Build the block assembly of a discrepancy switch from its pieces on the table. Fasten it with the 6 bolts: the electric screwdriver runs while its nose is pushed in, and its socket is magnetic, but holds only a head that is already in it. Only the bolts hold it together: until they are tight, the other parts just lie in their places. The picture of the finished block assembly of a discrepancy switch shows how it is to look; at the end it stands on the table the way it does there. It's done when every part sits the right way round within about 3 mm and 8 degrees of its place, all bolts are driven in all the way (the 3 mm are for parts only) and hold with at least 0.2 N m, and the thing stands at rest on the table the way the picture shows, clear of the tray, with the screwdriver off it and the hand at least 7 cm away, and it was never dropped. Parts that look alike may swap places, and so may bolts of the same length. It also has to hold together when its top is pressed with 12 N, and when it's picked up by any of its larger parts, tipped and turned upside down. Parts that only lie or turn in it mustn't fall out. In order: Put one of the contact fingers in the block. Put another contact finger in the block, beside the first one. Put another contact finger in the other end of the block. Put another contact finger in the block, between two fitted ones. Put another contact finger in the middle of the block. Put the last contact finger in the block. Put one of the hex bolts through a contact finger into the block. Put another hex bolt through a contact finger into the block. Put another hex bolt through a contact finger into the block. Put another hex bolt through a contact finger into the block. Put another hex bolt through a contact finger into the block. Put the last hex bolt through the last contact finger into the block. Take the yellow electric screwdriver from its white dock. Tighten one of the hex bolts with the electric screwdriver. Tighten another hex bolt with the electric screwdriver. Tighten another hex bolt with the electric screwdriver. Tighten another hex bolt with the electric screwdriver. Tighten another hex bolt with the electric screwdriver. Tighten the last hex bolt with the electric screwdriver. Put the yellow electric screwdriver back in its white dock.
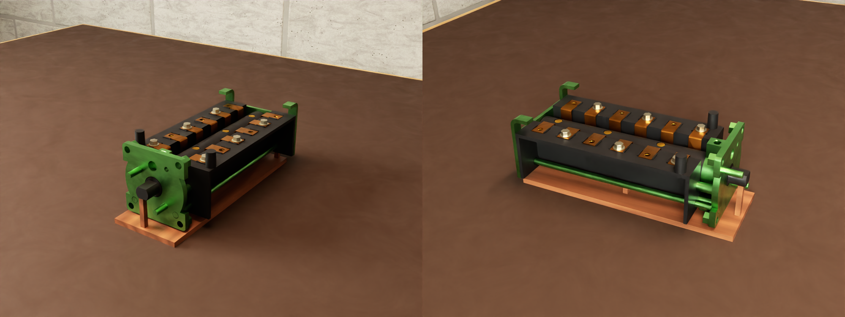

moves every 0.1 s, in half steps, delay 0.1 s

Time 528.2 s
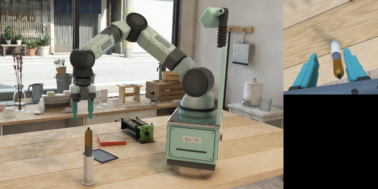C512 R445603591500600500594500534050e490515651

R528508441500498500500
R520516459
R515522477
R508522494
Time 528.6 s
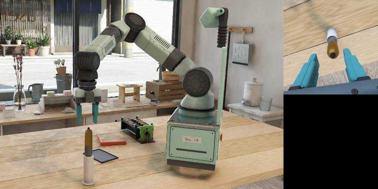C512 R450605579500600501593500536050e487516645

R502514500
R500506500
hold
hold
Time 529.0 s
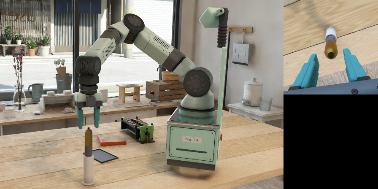C512 R451608579500600500593500536050e487516645

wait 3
R500500500500500500494
R498510502
R498526502
R500542500
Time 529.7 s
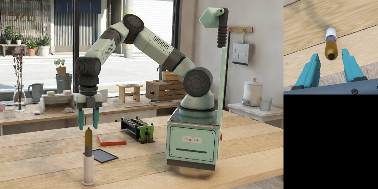C512 R451610579500600501593500536044e486517644

R500552500
R500554502
R500552502
R500542502e486526501
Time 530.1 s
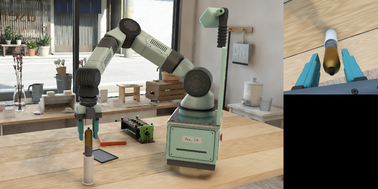C512 R451622580500600500593500536044e483523643

R500528500
R500518500
R500510500
hold
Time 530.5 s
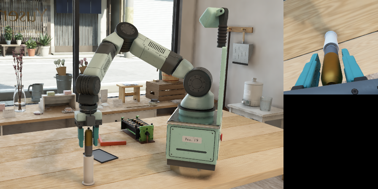C512 R451626580500600501593500536044e481525643

R502502498
R500500500500500500460
R500500500500500500460
R500500500500500500460
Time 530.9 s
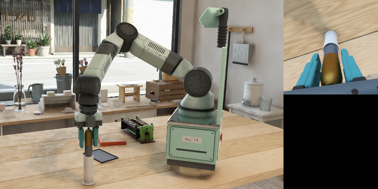C512 R451626580500600501593500536030e481526643

R500500498498500500490
R500500498498500500490
R500500498500500500490
hold
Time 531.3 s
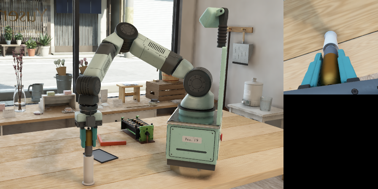C512 R451626580500600501593500536030e481526643

hold
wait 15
R500492500
R500478500
R500456500
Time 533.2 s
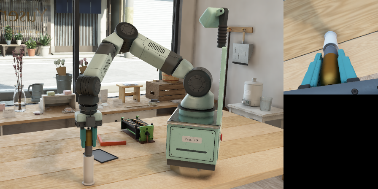C512 R451625580500600500593500536030e482524643

R502434502
R502414502
R500404500e531460513
R496398502
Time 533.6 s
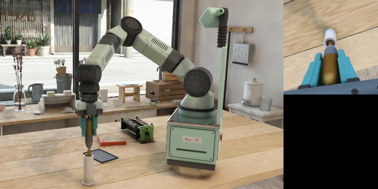C512 R451610580500600500593500536030e487516645

R496392506
R491400524500504500500
R482424555500510500500
R475450581500516500500e534482551
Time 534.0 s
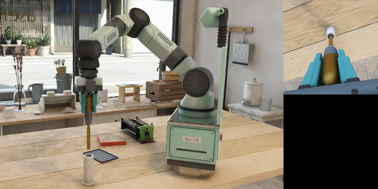C512 R450589584500600500594500534030e496507650

R478478597500522500500
R482496605500528500500
R486502607500532500500
R492504606500534500500
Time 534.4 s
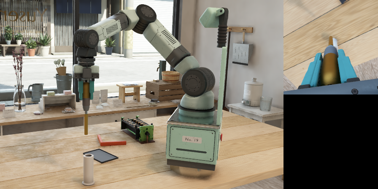C512 R445585605500600500599500516030e503505661

R498504608502534500500e540492548
R504504610502536500500
R510506608500536500500
R514504610500536500500
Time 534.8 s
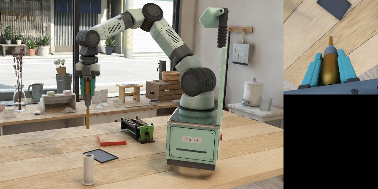C512 R445586628500600500599500490030e513502671

R516502605500534500500
R522500605500536500500e547492532
R528498605500536500500
R534498601500534500500
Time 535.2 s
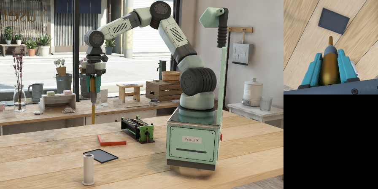C512 R450587651500600500593500464030e524500678

R540500600502536498500
R544504594502536498500
R550504594500536500500e555492518
R558506592500536500500
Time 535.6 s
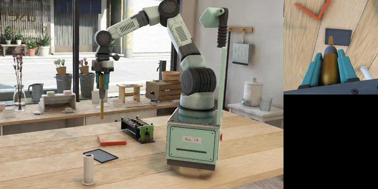C512 R458587673500600500580500440030e535497682

R562508588500536500500
R565512585500534500500
R569518581500534500500
R569524573502530500500e546498510
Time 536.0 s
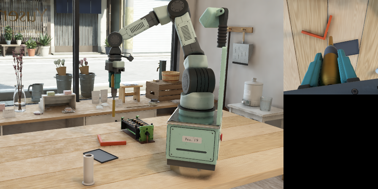C512 R472590692500600500562500421030e547495683

R569528567502526500500
R569532563500522500500
R560530552500514500500
R556530542500508498500
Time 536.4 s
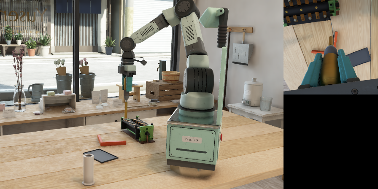C512 R487596706500600500546500411030e555496686

R547526532
R533522523500502500500
R518522511
R506516504
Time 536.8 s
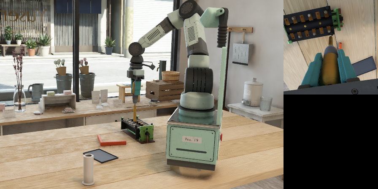C512 R496602712500600500543500410030e559498688

hold
R500500500
hold
hold
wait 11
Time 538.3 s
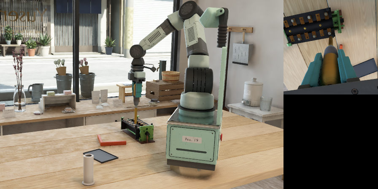C512 R496604713500600500543500410030e558498689

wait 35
R504500502
R508502506
R510506510
R508508508
R506508506
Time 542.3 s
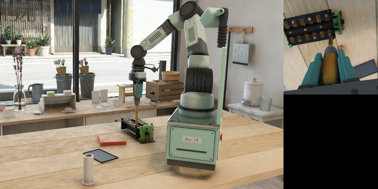C512 R498605714500600500543500410030e559499689

R504508504
R502508502
R500506500
R500504498
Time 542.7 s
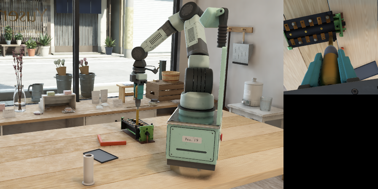C512 R499607714500600500543500410030e559499690

R500502498
R500502500
hold
hold
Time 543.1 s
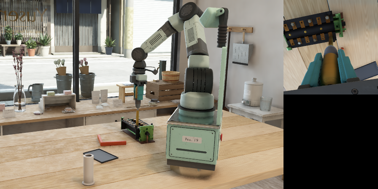C512 R499608714500600500543500410030e559500690

hold
hold
hold
hold
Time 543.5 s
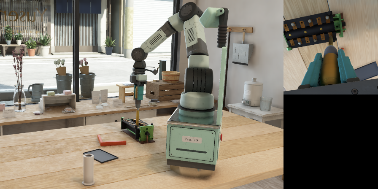C512 R499608714500600500543500410030e559500690

R498500500
R496502500
hold
R496502500
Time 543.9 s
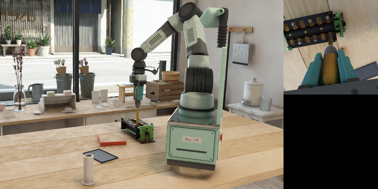C512 R498608714501600500543500410030e558500691

hold
R496502500
R496502500
R494502500
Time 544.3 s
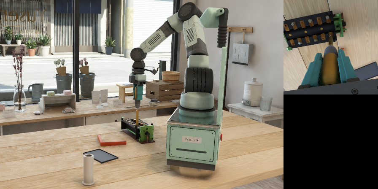C512 R498608715502600500543499410030e558500691

hold
hold
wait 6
Re469476469
R498502500
